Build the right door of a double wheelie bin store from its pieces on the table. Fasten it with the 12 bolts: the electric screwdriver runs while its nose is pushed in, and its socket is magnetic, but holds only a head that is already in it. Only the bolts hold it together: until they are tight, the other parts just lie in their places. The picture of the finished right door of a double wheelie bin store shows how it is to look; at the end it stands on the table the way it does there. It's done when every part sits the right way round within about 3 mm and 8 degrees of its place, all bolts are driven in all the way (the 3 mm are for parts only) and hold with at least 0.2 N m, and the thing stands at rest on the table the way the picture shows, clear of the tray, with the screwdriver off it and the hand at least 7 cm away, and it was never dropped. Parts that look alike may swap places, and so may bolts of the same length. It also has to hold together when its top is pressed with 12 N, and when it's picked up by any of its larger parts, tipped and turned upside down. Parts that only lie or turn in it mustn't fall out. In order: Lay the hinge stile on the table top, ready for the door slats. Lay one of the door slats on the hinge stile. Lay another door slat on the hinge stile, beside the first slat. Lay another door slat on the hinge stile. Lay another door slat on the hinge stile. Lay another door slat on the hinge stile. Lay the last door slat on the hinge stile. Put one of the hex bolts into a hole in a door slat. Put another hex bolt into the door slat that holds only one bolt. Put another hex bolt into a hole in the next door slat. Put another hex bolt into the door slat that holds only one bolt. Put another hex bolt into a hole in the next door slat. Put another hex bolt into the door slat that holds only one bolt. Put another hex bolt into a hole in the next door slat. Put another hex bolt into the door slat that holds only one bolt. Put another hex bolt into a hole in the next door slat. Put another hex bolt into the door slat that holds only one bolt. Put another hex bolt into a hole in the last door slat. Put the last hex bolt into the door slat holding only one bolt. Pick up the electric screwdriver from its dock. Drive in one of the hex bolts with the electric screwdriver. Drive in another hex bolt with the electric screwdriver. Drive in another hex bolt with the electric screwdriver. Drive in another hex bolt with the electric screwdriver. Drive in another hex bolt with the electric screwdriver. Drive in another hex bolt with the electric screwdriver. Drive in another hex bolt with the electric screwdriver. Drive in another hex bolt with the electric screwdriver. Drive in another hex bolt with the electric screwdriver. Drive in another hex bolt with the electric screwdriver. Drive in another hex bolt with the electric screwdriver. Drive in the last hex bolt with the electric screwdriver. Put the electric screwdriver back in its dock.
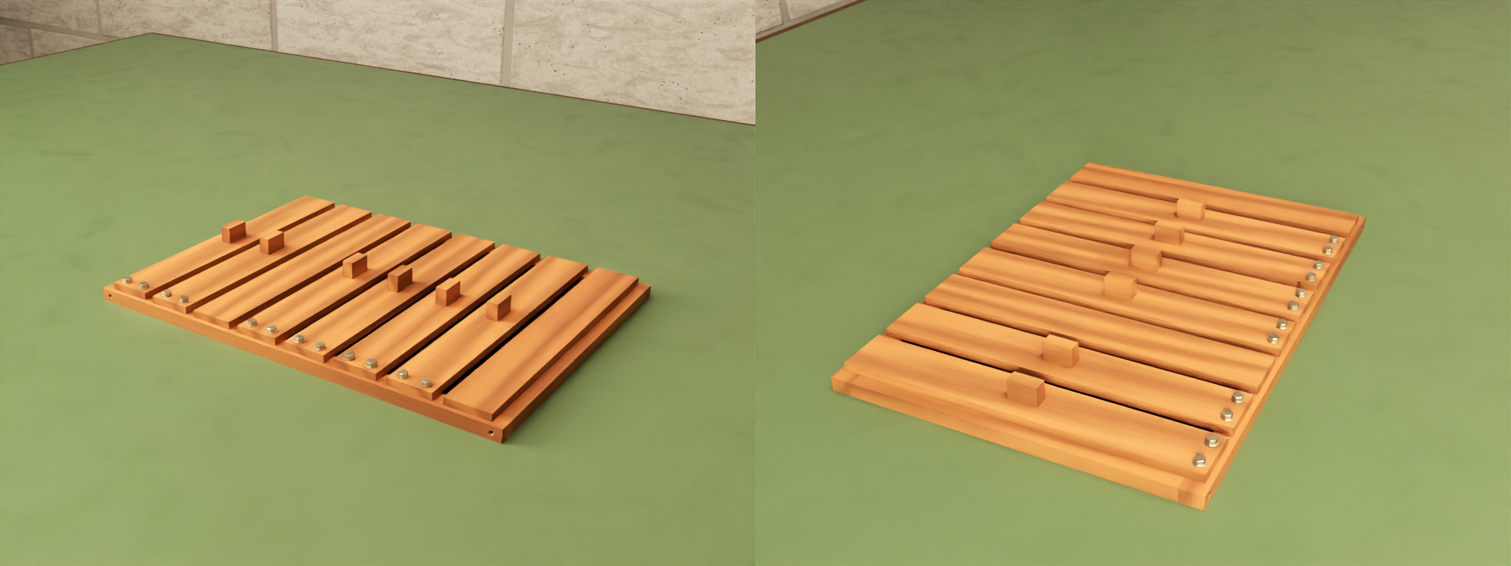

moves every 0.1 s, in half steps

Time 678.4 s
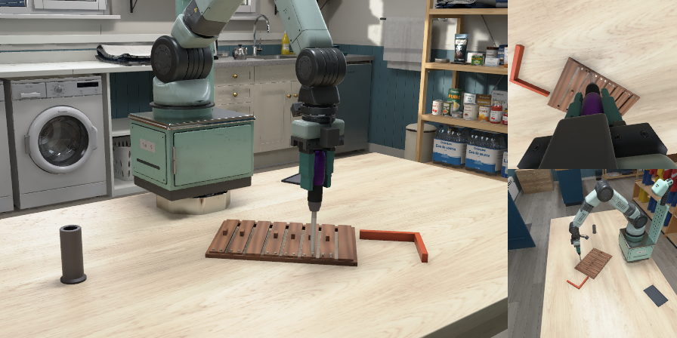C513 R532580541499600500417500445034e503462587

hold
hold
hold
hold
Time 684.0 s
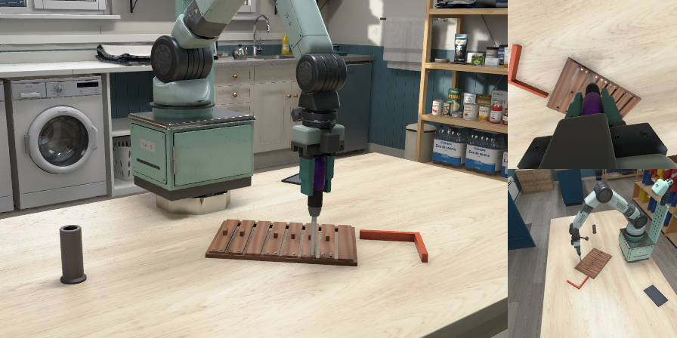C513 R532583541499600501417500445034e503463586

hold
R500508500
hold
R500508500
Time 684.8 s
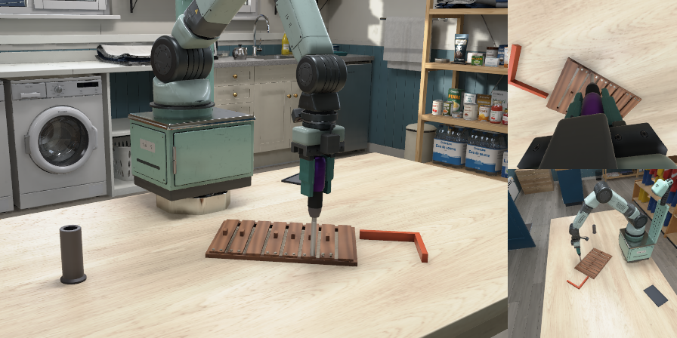C513 R532583541499600501417500445034e504464586

hold
R500508502
hold
R500508500
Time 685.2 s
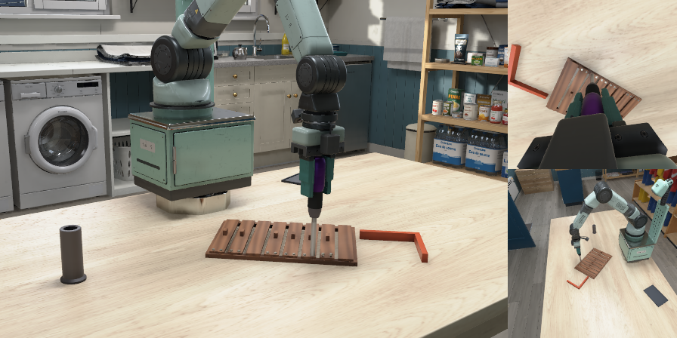C513 R532583541499600500417499445034e504464586

hold
R500508500
hold
hold
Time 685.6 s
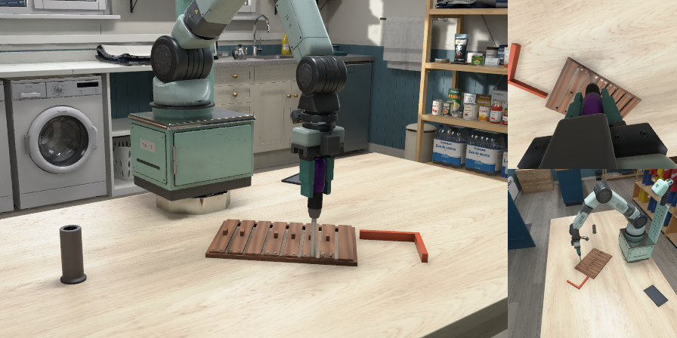C513 R532584541499600500417499444034e504464586

hold
hold
hold
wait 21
R502506500
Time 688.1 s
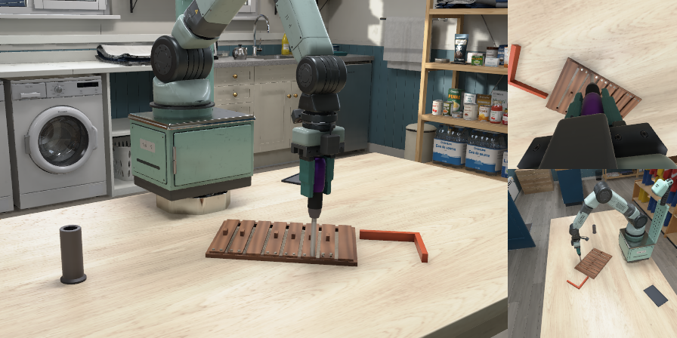C513 R532584541499600501417499445034e504464586

R504502502498500500500
R508498502496500506500
R516498507493500514500
R524502509491500522500
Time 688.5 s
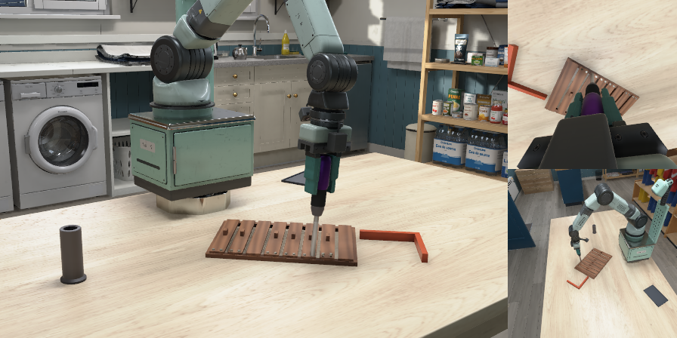C513 R535583542491600497417491445034e508465589

R531506512488500527500
R535508512488500529500
R537510514488500529500
R533510512488500527500
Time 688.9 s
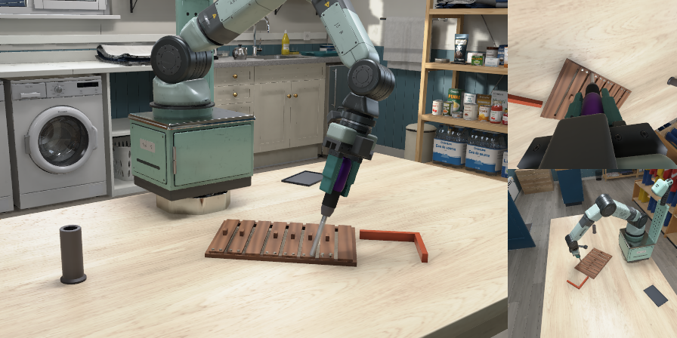C513 R542584545468594488422467447034e523473599

R528508510491500522500
R520504507493500514500
R510496505
R502488500498498498500
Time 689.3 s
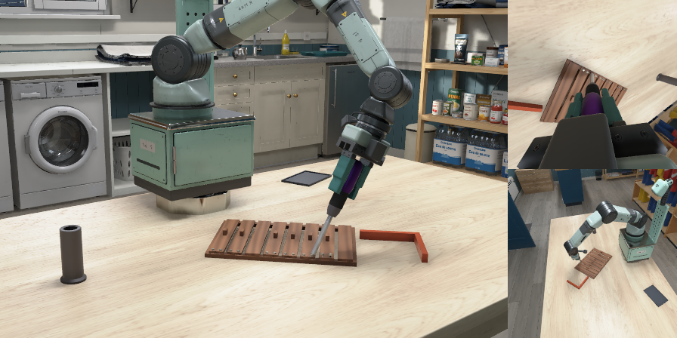C513 R546585546460590484425458449034e530480604

R496484498502498492500
R488482495507500486500
R483480489509500476500
R479480487512500471500
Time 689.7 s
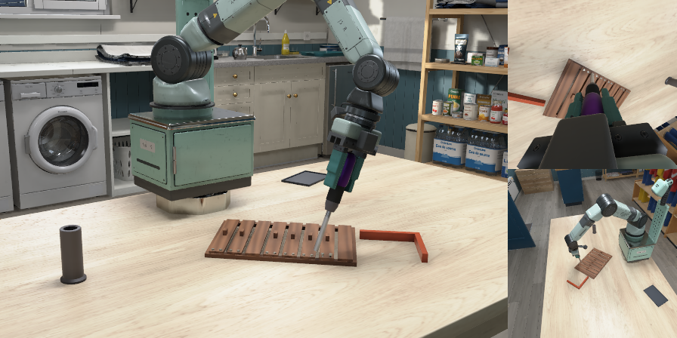C513 R543581544473596489421472446034e524473601

R479484485512500471500
R481490487509500474500
R485496489509500478500
R487500489509500480500
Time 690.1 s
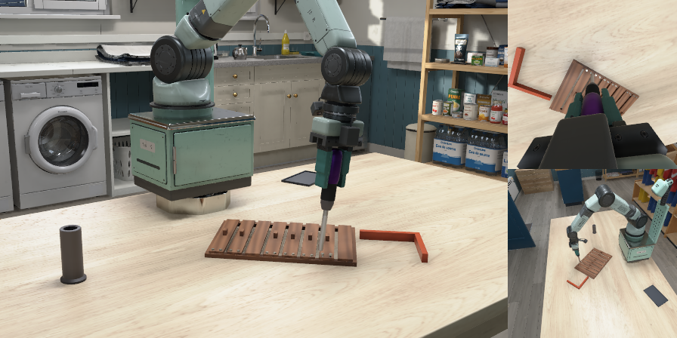C513 R539580542492600497417491445034e511465592

R489504489507500482500
R490502491505500486500
hold
R498498498
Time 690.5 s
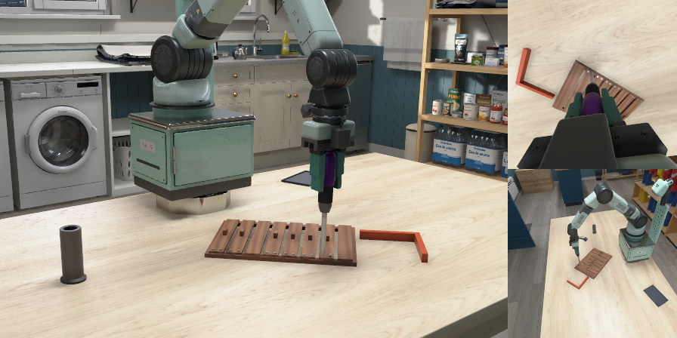C513 R537581540499600500417500445034e505464588

hold
hold
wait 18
R500500500
R500502500
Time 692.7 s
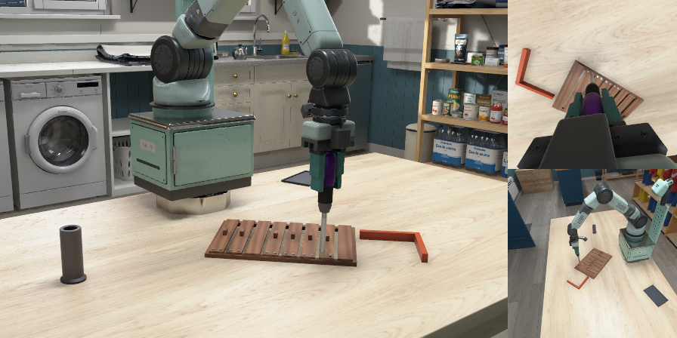C513 R537581540499600500417499445034e506464587

hold
R500500500
R500502500
hold
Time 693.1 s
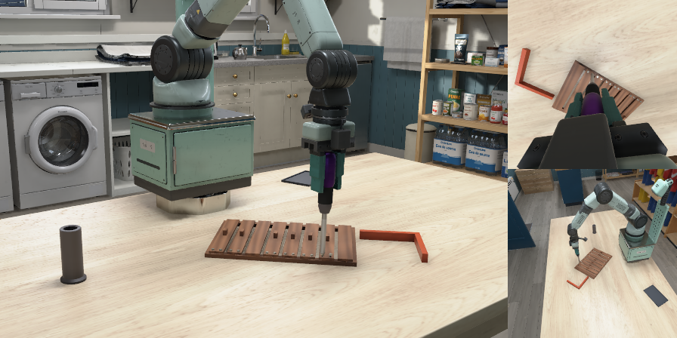C513 R537581540499600500417499445034e506464587

hold
hold
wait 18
R500504500
R500506500
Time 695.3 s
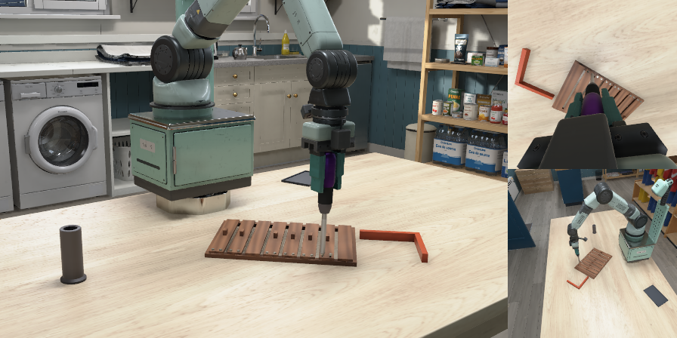C513 R537581540499600500417499445034e506464587

R500510500
R500512498
R500510498
R500508500
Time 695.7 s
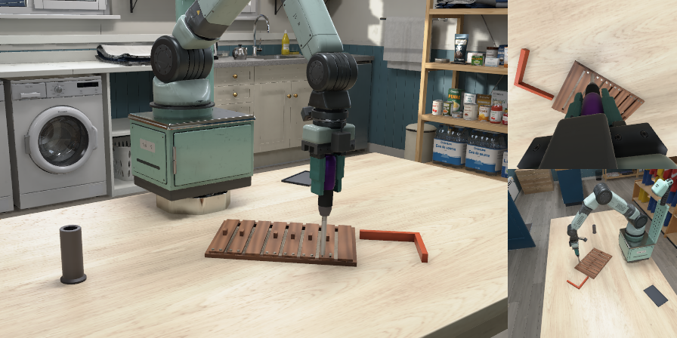C513 R537582540499600500417500445034e506465586

R500508502
hold
hold
hold
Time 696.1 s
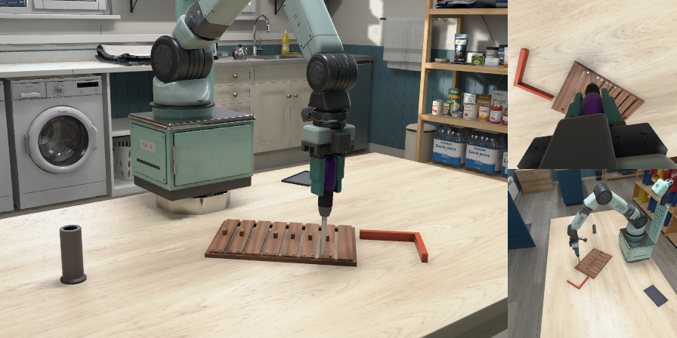C513 R537582540499600500417499445034e506465587

hold
hold
hold
hold
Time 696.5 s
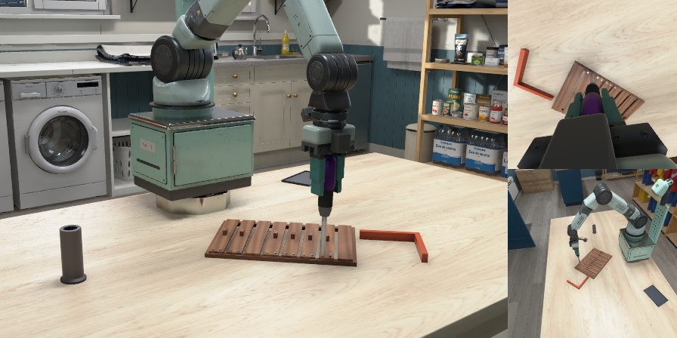C513 R537582540499600500417499445034e506465587

hold
R500508500
hold
hold
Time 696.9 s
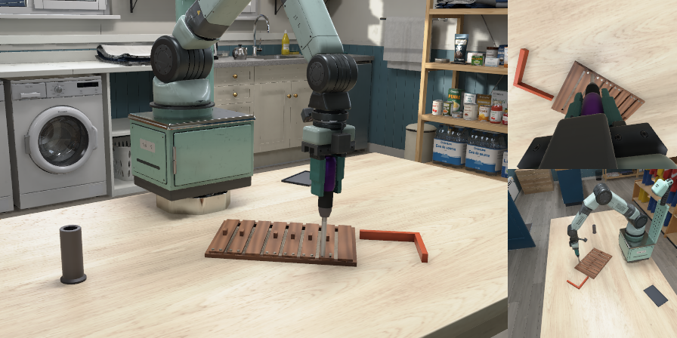C513 R537583540499600500417499445034e506465586

R500508502
hold
hold
hold
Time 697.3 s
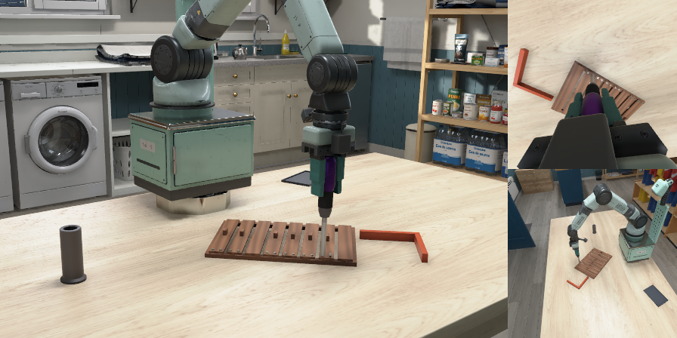C513 R537583540499600500417499445034e506465587

R500508500
hold
R500508500
R500510500
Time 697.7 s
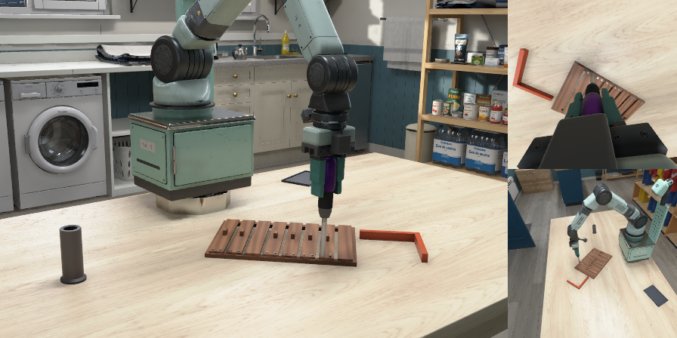C513 R537583540499600500417499445034e506466586

hold
R500510502
hold
hold
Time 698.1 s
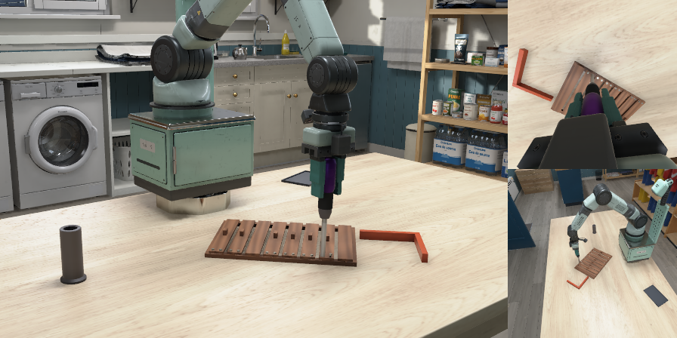C513 R537584540499600500417499445034e507466586

hold
hold
hold
hold
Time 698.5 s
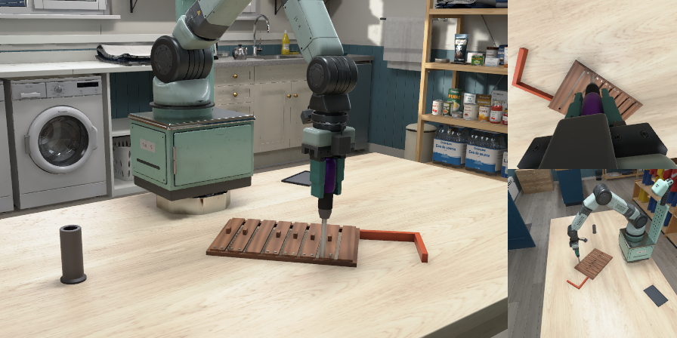C513 R537584540499600500417499444034e506466586

hold
hold
hold
hold
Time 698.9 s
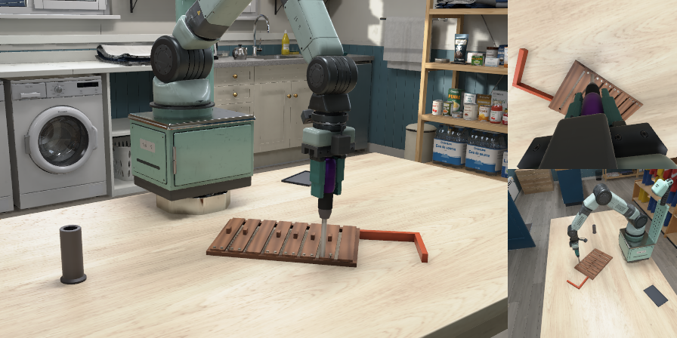C513 R537584540499600500417499445034e507466586

hold
hold
hold
hold
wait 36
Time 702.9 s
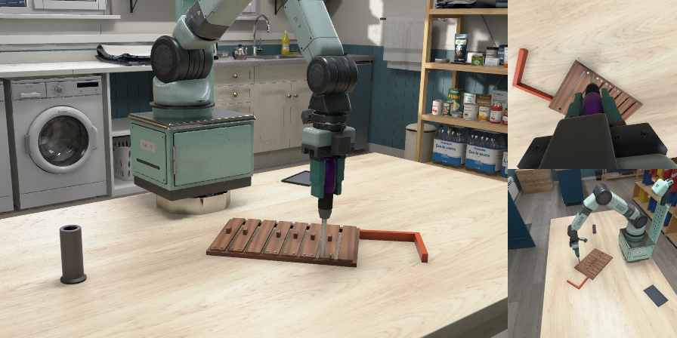C513 R537584540499600500417499445034e507466586

hold
hold
hold
hold
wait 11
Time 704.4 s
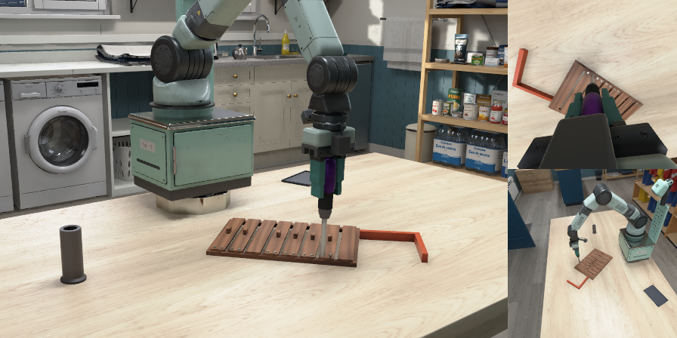C513 R537584540499600500417499445034e507466586

R500504502
R504498504500500502500
R514498507497500510500
R525498511495500520500
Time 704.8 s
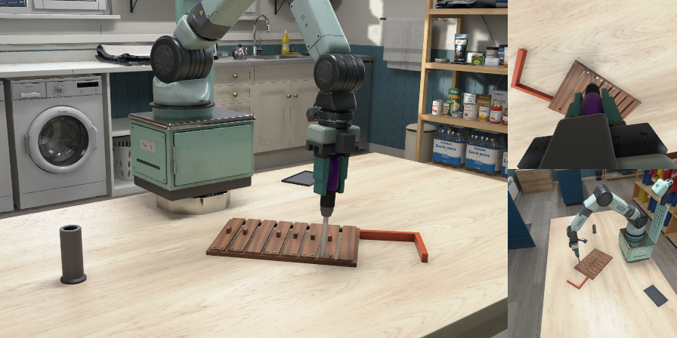C513 R539583541493600498417493445034e509466588

R531502514493500526500
R535502512490500530500
R537506510490500532500
R538508508490500530500
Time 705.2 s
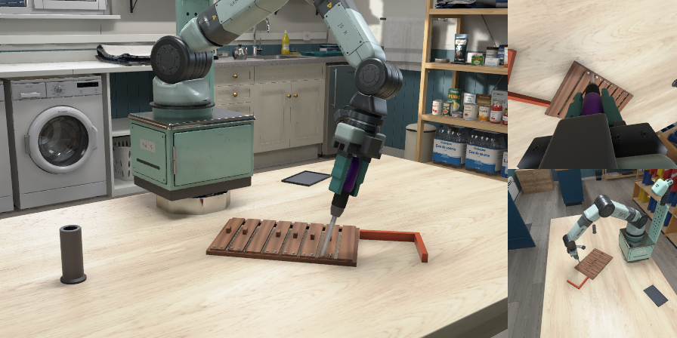C513 R547584543470595492421471446034e523475597

R532508508491500526500
R524504505491500520500
R514500503493500512500
R504496500
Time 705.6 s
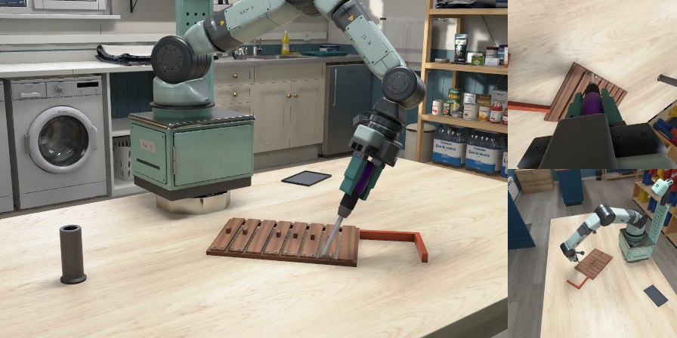C513 R551585544459590487425458449034e531484601

R498488498502498496500
R492482498503498488500
R484480493505500480500
R477482489510500472500
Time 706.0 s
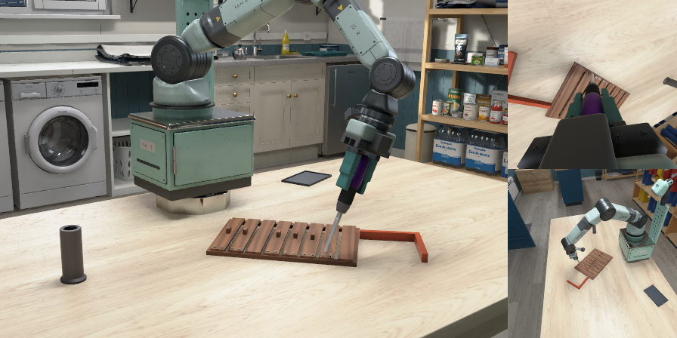C513 R549582543469595489422469447034e527478600

R475482487512500471500
R477484489510500470500
R479490489507502474500
R481498489507500478500
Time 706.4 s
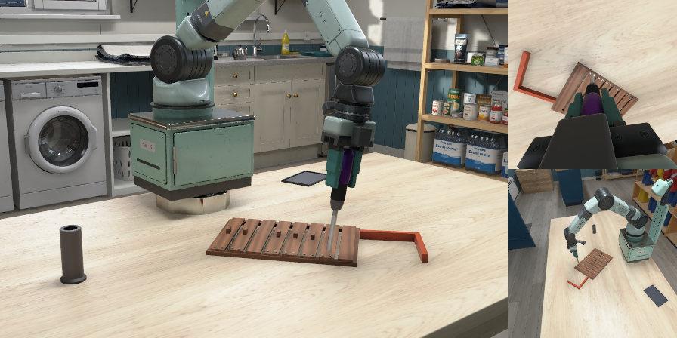C513 R544579541490599496417489445034e515468593

R482502491507500482500
R484504493507500484500
R492502496505500488500
hold
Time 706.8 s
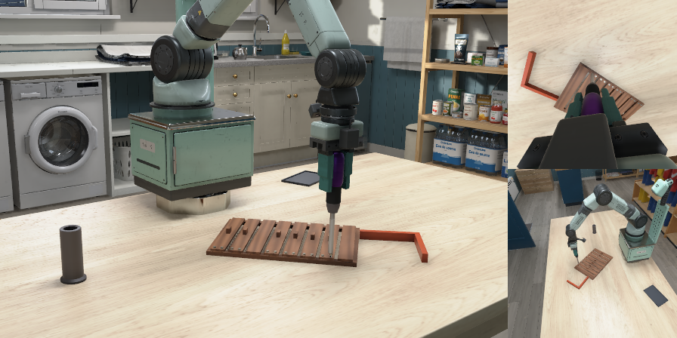C513 R541580539500600501416500445034e507466587

hold
hold
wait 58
R500500502
R500502500
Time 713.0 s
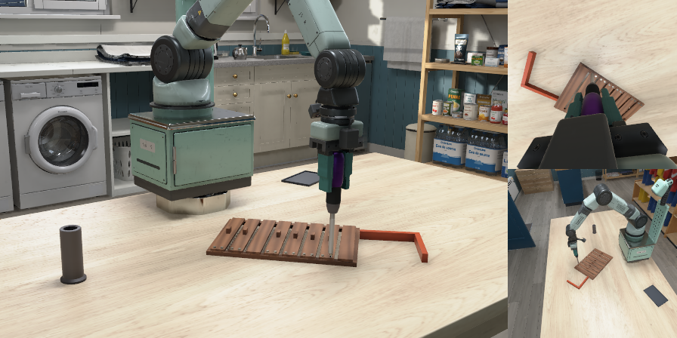C513 R541581540500600501416500445034e507466587

hold
R500500500
hold
R500502500
hold
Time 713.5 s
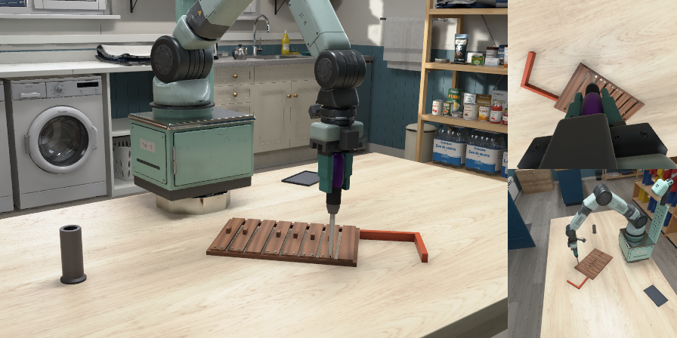C513 R541581539500600501416500445034e507466587

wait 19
R500504502
R502508504
R502510504
R502510502500500500500
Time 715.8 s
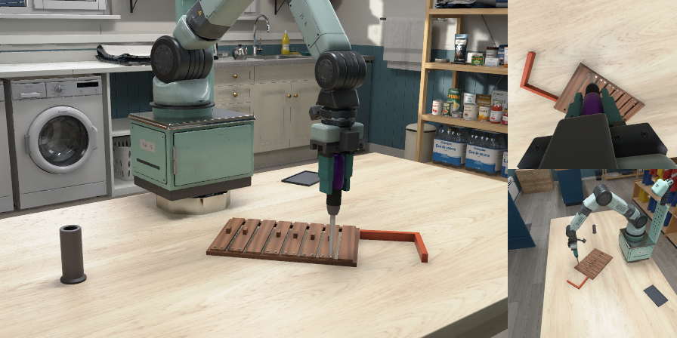C513 R541582540499600500416499445034e508466587

R502510502
hold
R500508502
hold
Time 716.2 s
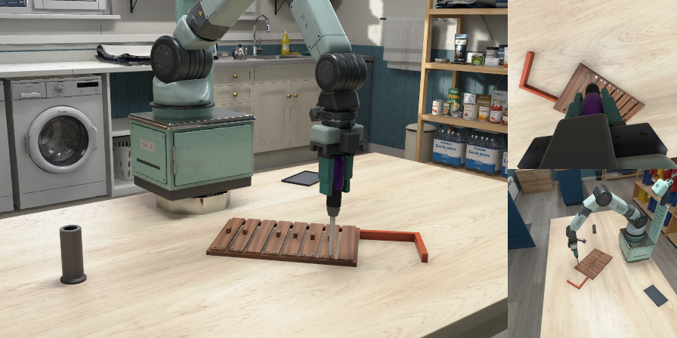C513 R541582540499600500416499445034e508467587

hold
R500508500
hold
hold
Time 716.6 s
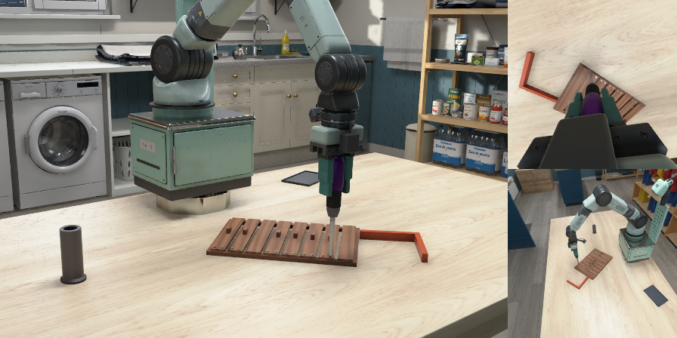C513 R541583540499600500416500445034e508467587

hold
hold
R500508500
R500510500
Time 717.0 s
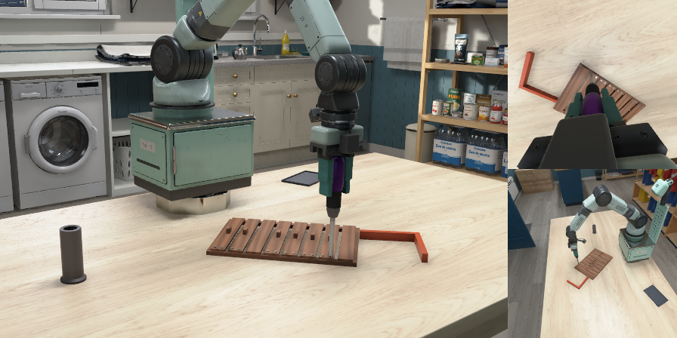C513 R541583540499600500416500445034e508467587

hold
R500508502
hold
R500508500
